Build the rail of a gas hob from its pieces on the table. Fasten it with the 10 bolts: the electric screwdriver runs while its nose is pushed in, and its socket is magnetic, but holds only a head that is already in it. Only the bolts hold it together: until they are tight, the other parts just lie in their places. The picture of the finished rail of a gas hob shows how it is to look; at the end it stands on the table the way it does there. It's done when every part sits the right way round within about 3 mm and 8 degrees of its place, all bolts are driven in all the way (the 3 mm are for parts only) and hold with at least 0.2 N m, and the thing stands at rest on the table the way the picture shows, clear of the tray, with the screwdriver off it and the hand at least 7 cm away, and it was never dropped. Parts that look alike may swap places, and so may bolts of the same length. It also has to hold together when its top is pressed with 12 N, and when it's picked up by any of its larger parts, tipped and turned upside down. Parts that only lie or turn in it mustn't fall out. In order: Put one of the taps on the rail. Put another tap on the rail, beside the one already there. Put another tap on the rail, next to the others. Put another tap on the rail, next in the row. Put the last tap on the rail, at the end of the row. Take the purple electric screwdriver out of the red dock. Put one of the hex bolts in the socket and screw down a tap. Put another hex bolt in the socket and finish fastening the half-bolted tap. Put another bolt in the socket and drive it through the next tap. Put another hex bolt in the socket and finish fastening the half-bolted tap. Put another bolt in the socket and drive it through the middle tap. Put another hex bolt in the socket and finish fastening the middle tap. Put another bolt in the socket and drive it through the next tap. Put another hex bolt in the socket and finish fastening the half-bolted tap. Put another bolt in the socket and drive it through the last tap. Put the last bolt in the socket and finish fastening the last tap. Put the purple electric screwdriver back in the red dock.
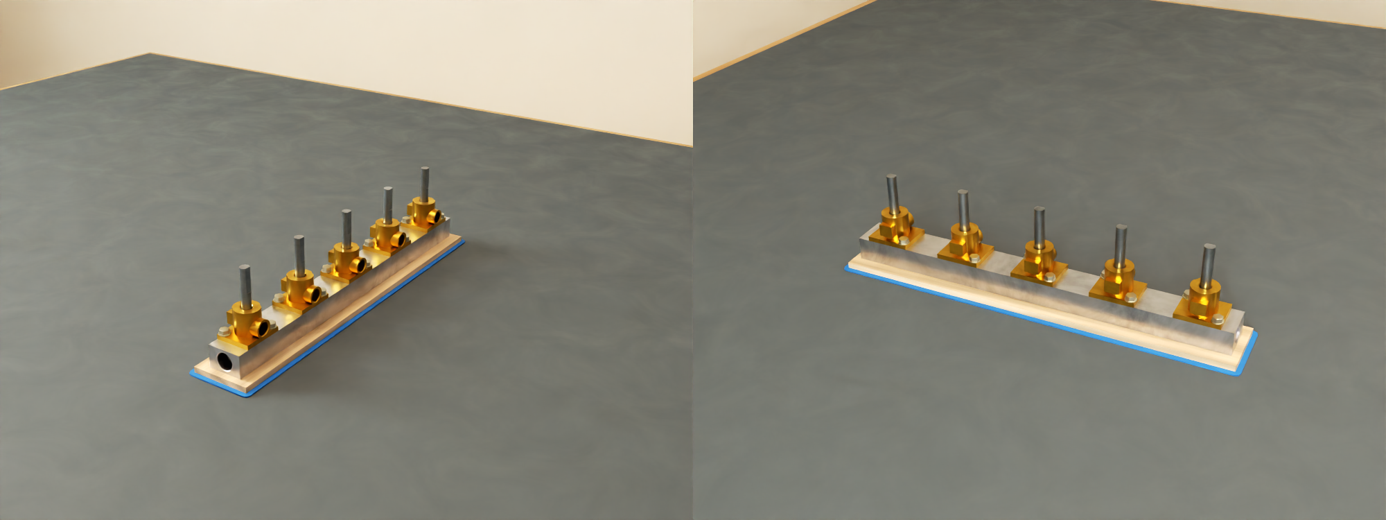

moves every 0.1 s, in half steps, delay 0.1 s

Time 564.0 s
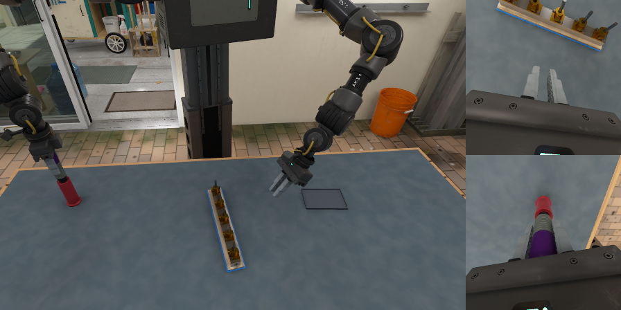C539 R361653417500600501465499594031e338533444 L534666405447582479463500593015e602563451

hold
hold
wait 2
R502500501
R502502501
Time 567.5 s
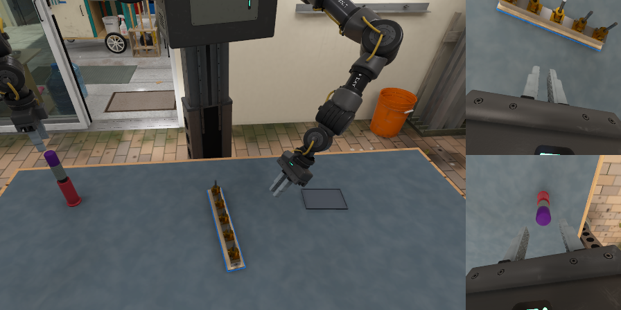C539 R361628417500600501465499594052e334525460 L534666405447582479463500593015e602563451

done
